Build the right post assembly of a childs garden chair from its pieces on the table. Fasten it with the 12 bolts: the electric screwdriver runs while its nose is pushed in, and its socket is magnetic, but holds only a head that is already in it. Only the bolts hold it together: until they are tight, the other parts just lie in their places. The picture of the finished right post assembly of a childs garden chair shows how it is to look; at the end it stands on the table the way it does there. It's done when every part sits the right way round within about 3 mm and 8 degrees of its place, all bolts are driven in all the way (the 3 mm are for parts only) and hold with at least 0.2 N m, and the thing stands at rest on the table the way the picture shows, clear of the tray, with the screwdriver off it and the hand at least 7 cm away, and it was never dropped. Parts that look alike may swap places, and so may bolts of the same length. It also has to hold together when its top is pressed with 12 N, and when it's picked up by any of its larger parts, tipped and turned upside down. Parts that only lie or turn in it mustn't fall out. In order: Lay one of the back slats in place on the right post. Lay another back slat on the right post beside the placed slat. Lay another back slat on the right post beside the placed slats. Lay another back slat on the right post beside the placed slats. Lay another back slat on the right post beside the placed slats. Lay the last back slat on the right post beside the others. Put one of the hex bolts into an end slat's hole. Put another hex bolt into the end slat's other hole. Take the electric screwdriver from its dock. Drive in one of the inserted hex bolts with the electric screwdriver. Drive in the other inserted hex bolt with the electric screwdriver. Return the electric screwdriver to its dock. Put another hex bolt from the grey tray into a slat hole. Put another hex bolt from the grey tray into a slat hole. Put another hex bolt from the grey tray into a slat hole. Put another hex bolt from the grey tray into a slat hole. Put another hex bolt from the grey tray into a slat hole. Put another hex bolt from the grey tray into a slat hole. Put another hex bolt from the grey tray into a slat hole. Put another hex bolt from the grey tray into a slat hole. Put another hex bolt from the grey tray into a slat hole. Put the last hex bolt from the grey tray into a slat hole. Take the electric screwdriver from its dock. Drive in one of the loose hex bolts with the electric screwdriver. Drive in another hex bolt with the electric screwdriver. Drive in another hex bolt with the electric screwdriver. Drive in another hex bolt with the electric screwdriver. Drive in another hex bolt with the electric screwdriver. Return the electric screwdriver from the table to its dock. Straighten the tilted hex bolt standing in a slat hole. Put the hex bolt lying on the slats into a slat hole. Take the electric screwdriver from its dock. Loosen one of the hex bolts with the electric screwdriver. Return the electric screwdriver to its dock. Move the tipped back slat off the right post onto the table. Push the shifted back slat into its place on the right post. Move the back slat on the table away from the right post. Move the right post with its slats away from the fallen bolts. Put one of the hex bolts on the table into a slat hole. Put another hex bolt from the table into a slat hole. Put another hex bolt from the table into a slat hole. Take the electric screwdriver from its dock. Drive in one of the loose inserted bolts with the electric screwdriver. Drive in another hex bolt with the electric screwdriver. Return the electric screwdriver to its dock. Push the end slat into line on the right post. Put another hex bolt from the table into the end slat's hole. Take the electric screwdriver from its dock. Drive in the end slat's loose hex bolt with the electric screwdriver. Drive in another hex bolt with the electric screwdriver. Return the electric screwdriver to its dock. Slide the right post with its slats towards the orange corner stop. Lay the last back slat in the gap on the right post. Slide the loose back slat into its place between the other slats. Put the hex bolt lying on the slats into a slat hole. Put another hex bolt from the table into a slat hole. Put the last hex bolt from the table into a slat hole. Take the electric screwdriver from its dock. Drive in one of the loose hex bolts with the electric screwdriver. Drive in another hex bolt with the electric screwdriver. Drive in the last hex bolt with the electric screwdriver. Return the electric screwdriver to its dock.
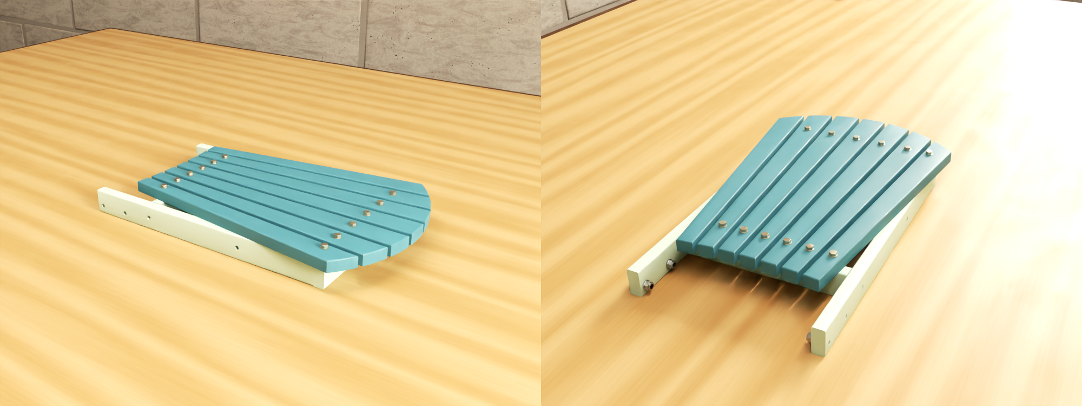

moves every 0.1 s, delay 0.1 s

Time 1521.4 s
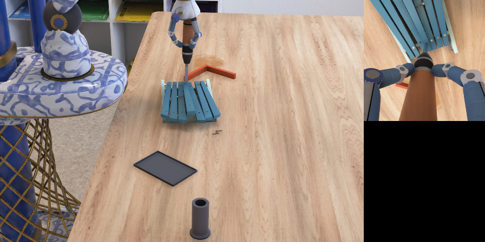C529 R504683711505600498436505577029t500476645i518511644m482513645e453570671

Rt499520491m524482482
Rt499520491
Rt499520491m525481482
Rt499520491
Rt499520490
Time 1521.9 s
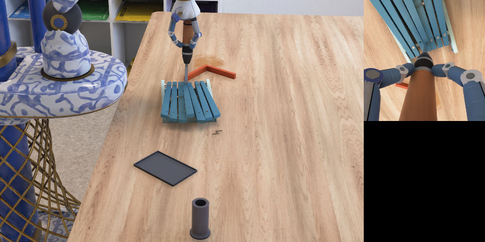C529 R504683711505600498436505577029t500476645i518511644m482513645e453570671

Rt499520491m525482482
Rt499520491m525482481
Rt499520491
Rt499520491m525481481
Rt499520491
